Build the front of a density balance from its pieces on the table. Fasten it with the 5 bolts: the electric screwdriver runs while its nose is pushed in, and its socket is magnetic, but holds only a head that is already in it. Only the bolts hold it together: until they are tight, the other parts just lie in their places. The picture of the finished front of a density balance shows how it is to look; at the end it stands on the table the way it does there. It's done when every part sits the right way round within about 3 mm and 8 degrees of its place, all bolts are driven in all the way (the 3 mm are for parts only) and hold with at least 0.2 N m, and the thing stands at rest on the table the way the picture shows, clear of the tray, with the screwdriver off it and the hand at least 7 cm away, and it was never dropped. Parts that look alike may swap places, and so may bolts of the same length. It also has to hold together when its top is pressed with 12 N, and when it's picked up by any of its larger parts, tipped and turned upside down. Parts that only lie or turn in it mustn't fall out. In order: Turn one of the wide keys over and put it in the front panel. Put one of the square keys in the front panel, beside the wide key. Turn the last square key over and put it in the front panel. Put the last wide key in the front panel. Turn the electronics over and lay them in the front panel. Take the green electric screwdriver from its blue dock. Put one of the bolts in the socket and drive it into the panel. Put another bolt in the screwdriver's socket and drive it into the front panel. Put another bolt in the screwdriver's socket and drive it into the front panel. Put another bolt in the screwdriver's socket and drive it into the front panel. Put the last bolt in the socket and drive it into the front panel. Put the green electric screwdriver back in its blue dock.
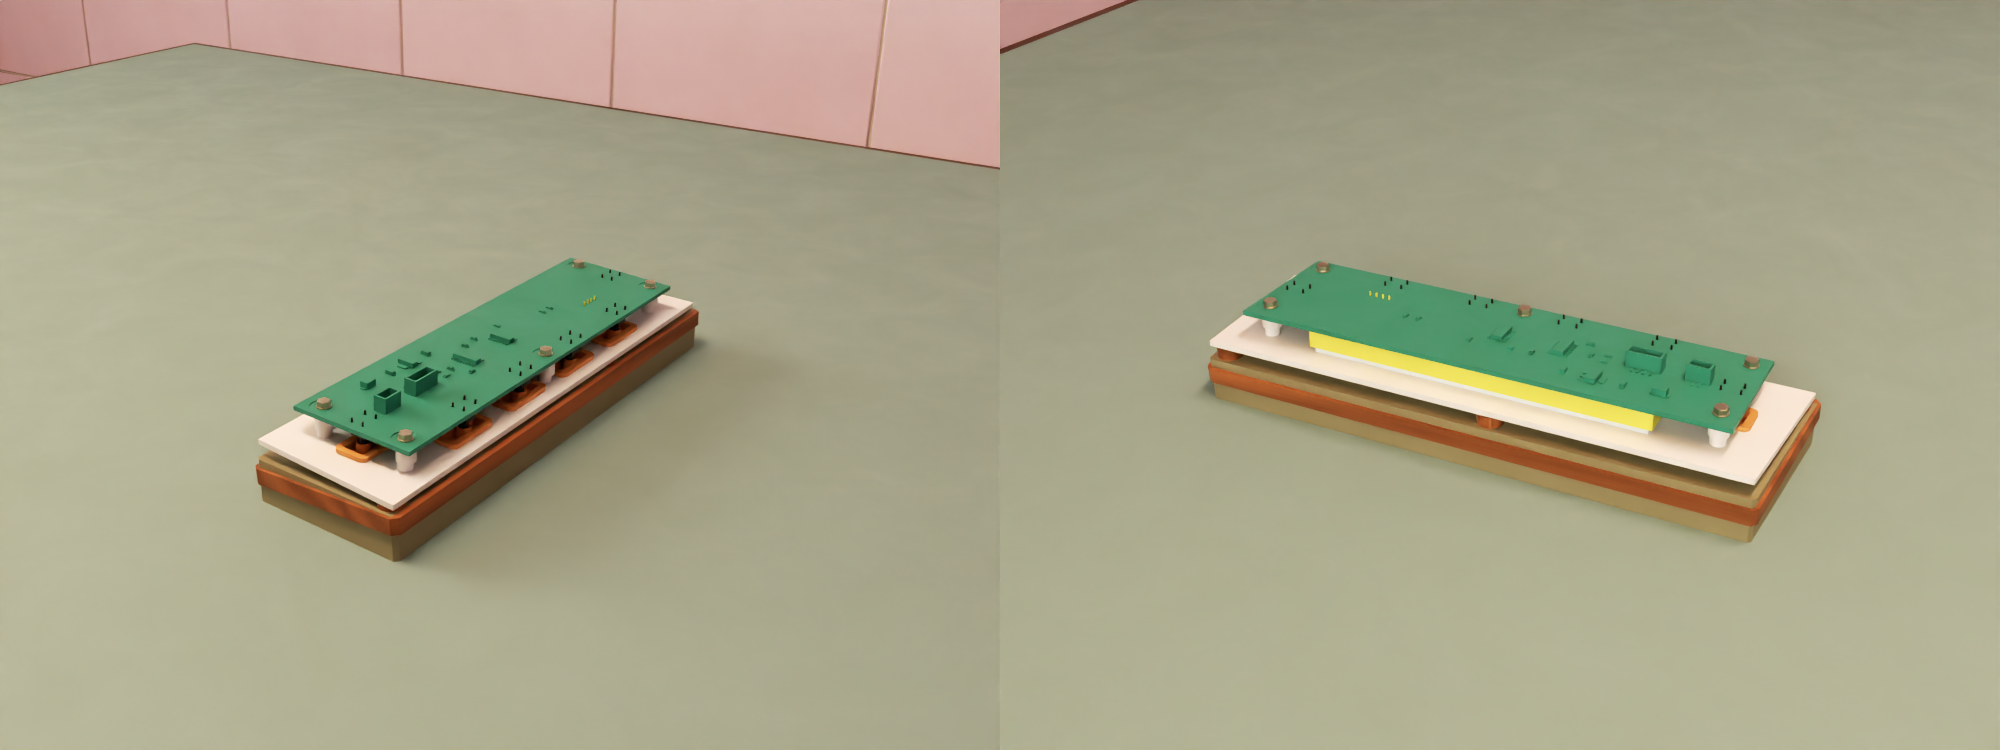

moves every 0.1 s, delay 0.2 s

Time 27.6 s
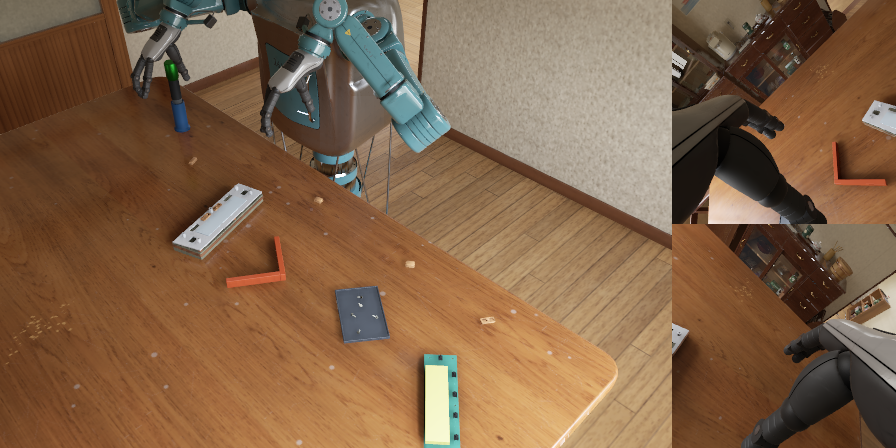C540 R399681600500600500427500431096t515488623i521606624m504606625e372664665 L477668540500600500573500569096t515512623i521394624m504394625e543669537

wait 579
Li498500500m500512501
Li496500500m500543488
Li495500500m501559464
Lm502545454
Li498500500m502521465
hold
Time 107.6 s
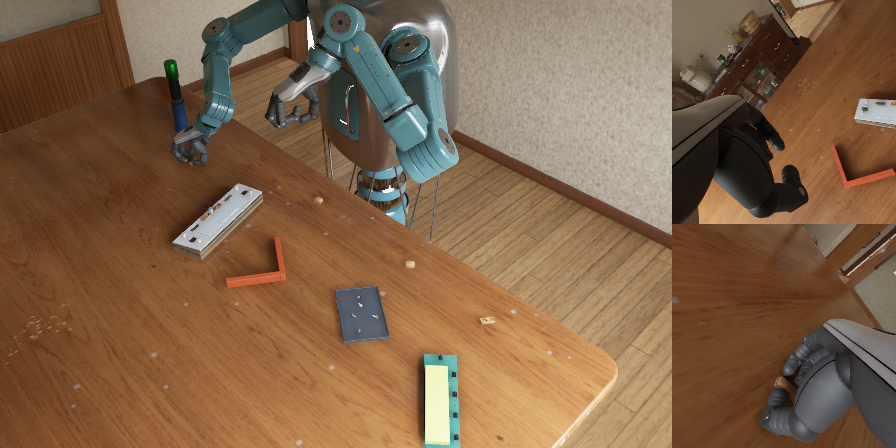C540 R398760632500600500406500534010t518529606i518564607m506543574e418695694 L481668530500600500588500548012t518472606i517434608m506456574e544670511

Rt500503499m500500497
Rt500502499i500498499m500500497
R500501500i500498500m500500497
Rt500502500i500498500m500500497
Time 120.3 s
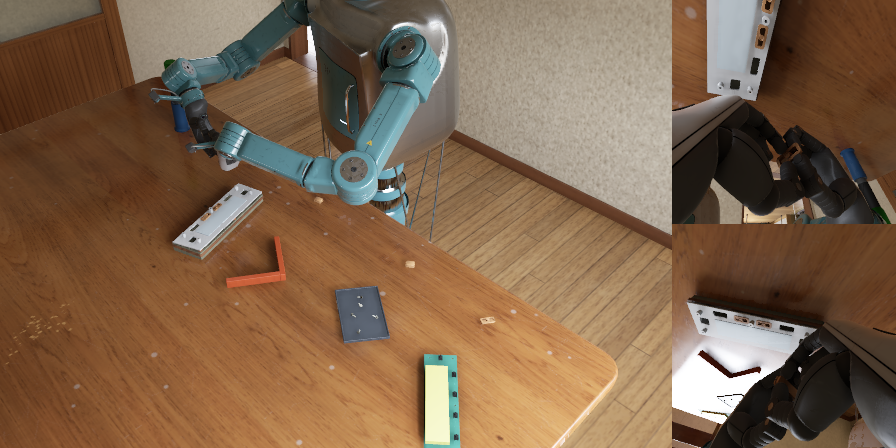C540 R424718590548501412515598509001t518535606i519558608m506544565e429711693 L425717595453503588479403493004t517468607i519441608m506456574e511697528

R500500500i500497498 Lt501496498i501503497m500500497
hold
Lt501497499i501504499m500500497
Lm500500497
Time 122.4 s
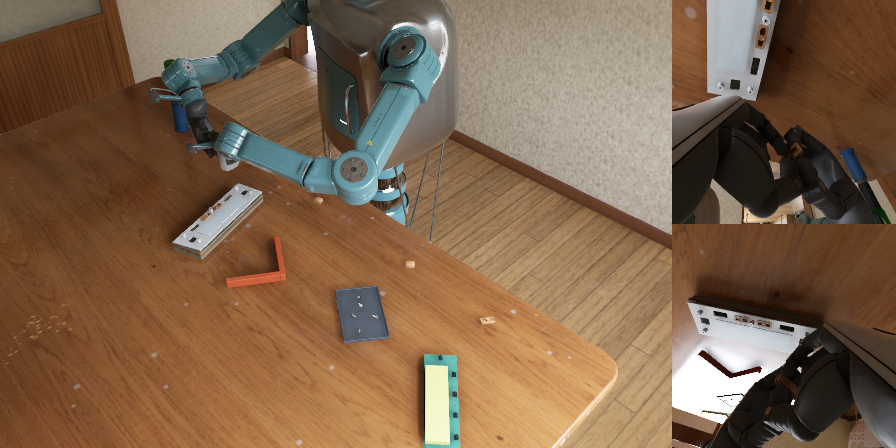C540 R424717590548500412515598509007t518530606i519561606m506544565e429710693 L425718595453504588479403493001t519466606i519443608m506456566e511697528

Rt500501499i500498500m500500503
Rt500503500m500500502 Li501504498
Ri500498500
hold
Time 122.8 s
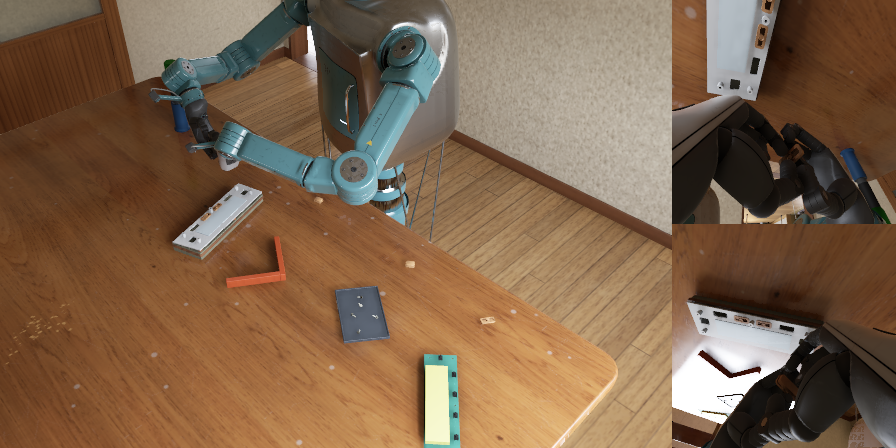C540 R424718590548501412515598509018t517523606i517570608m506543573e429711693 L425717595453503588479403493001t518466606i519444608m506456566e511697528

hold
hold
Lt501496498i500503499
hold
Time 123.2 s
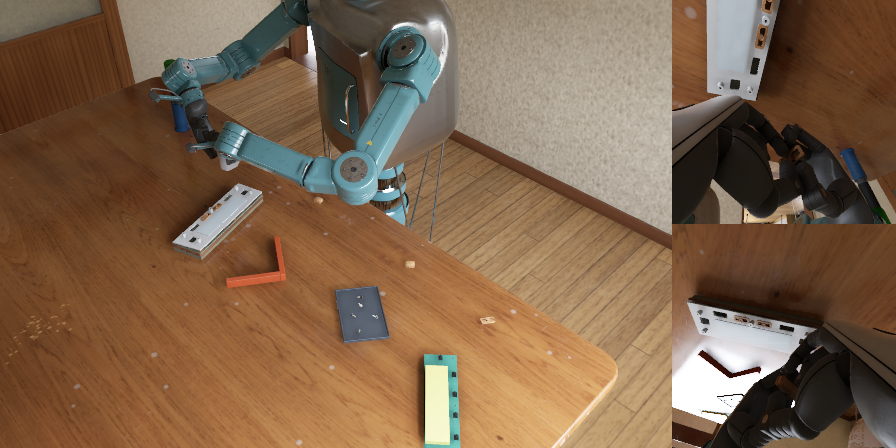C540 R424718590548501412515598509015t517525607i517568608m506543574e429711693 L425717595453503588479403493000t517466606i519445607m506456566e511697528

hold
Li500503499
hold
hold
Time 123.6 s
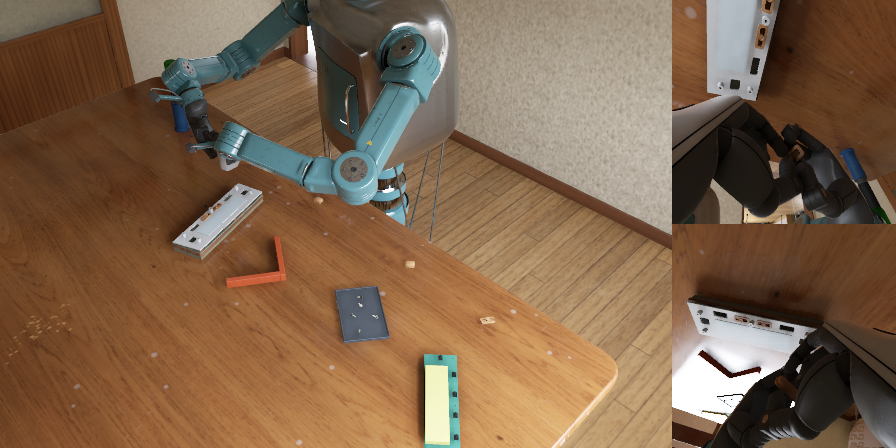C540 R424718590548501412515598509015t517526607i517568608m506543574e429711693 L425717595453503588479403493000t518465606i519446607m506456566e511697528

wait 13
R499500501 L501501497498500499500
R498500504 L504502489494500497500m500499499
R497500507 L508503481490500494500
R495500509 L510504475486500492500
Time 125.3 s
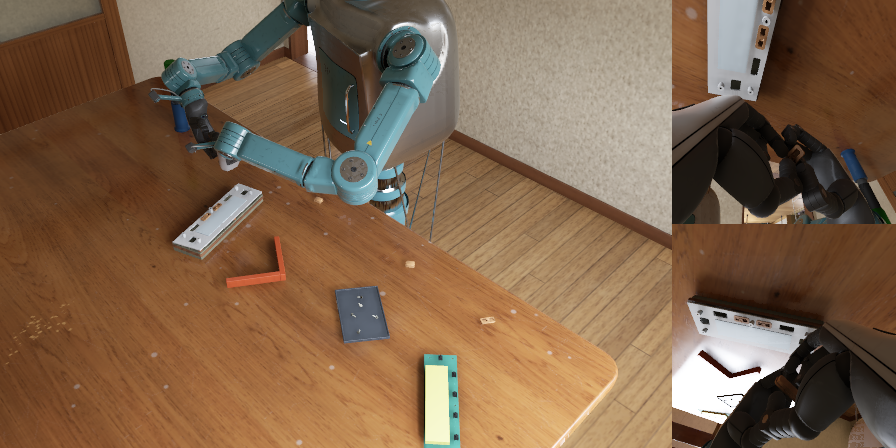C540 R424718590548501412515598509015t517525607i517568608m506543574e429710693 L425718595453505588478403494000t518465606i519446607m506456566e511697528

R493500512 L511505473484500491500t500497499
R490500517 L510505474484500490500
R489500522500498502500 L509505474484500490500
R488500526500495506500 L508505475484500490500
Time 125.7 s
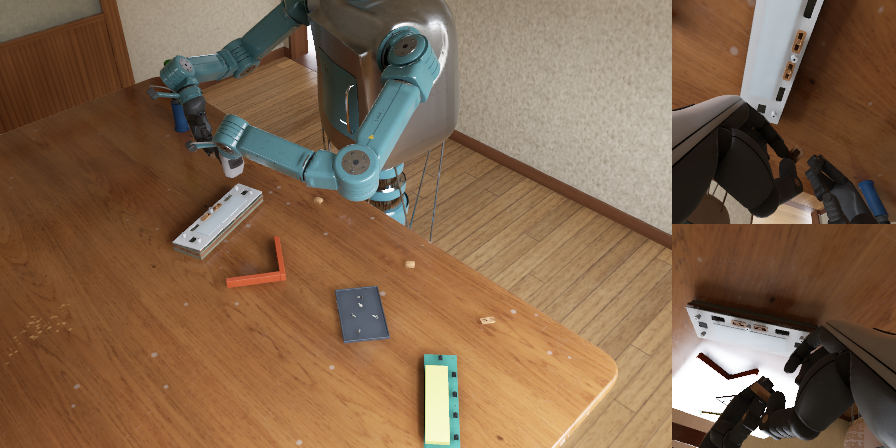C540 R422718594548501412515598509015t517526607i517568608m506543574e429710696 L429720585455526585468406511000t518465606i519446607m506455565e511690524

R488499530501491511500 L508504477483501490500
R486497533501486516500 L507503479483501490500
R486496536502482521500 L507503481484501489500
R486497538502480523500 L507503481484501489500
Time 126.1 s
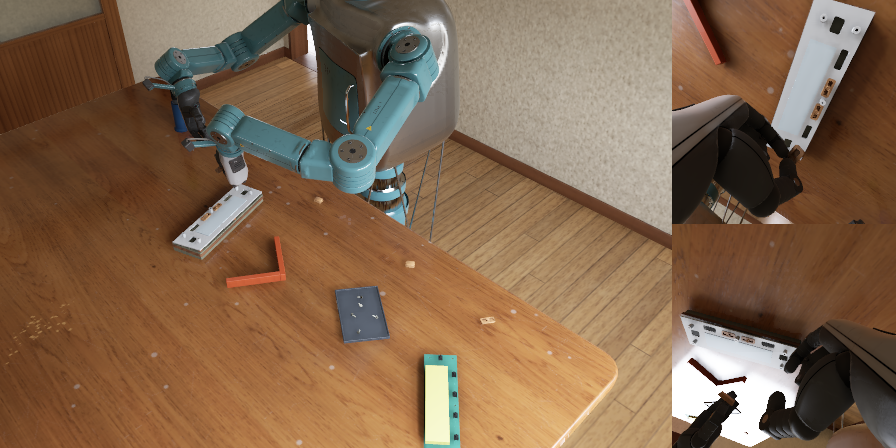C540 R417718605554505416506599510015t517526607i517568608m506543574e427707703 L433723574461551576455417533000t518465606i519446607m506455565e509683523

R487497539502480523500 L506503481484501490500
R488496538502480523500 L506504482484501490500
R490495536502479524500 L506504482484501489500
R491494535502479524500 L506504483484501489500e484484508
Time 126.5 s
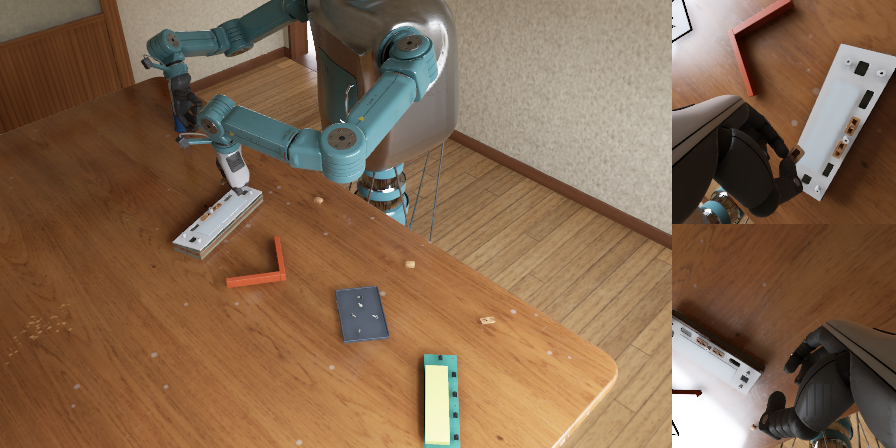C540 R411717622569527433471595509015t517526607i517568608m506543574e424700711 L437725565471573562444435551000t518465606i519446607m506455565e503678524

R491493533502479524500 L506504484484502489500e484478508
R491490531502479524500 L505503484484502489500m500500501e483475509
R492486530502479524500 L505503484484501489500e482477512
R492483530502480524500 L505504484484501489500e482479514
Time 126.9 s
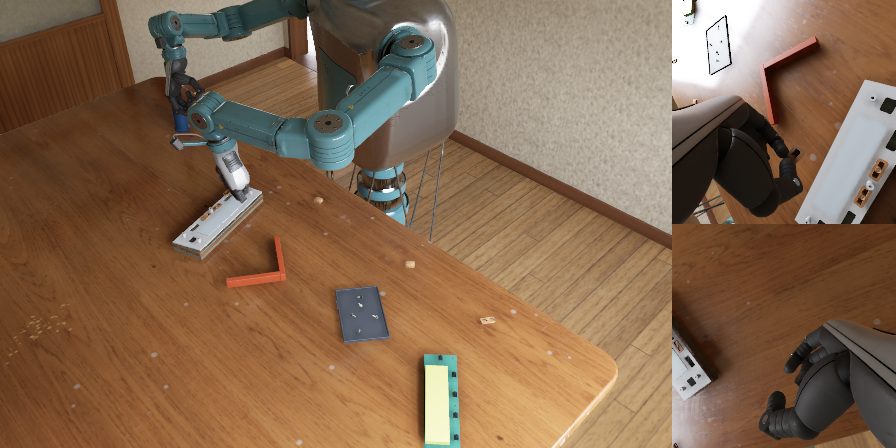C540 R407716638572554456438579497015t517526607i517568608m506543574e424693720 L440728556486589543436458564000t518465606i519446607m506455565e497671527

R492480530502480524500 L504504484484501489500e482480517
R492479529503479524500 L505505484484501489500e482483519
R492477530502479524500 L505504483484501489500e483486520
R493477533502480523500 L506505482484501489500e483491521
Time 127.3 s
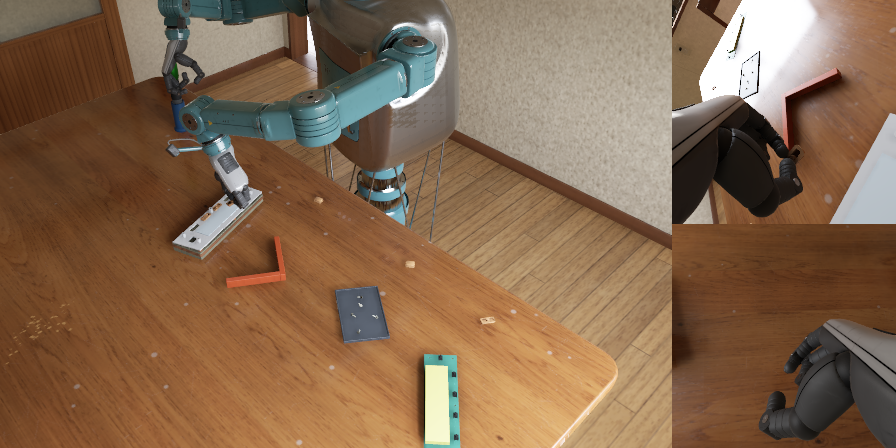C540 R403710652557579478418552476015t517526607i517568608m506543574e425685730 L443730549502598522432486572000t518465606i519446607m506456566e489662533

R492477535502480523500 L506505481484500490500
R492478535502480523500 L507506478484500490500
R493481532502481522500 L511508474486500492500
R495483526502483519500 L514510468488499496500e502506497
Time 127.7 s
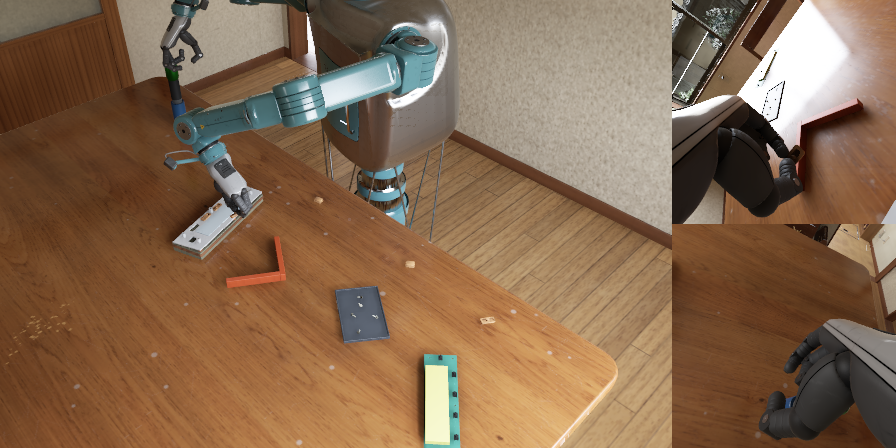C540 R398701666530595494416523452015t517526607i517568608m506543574e432675743 L446732540518598499433514573000t518465606i519446607m506456566e483659541

R496487519501488514500 L516511463492498501500
R498494509500494507500 L515510463499498506500
R499499502 L514509467504498510500
R500500500 L511507474506499512500
